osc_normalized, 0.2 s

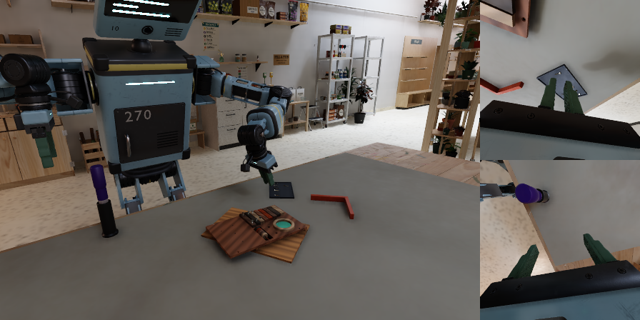R 338 -331 282, 0 0 -100, 100 -7 0, 85. L 414 314 77, -3 40 -92, -100 -8 0, 16. Base. Camera 1142 -281 472, -80 51 -31, 55 83 -3

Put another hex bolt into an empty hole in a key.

[0.000, 0.000, 0.000, 0.000, 0.000, 0.000, -0.55, -0.068, 0.107, -0.055, 0.166, 0.000, -0.273, 0.71, 0.000, 0.000, 0.000]
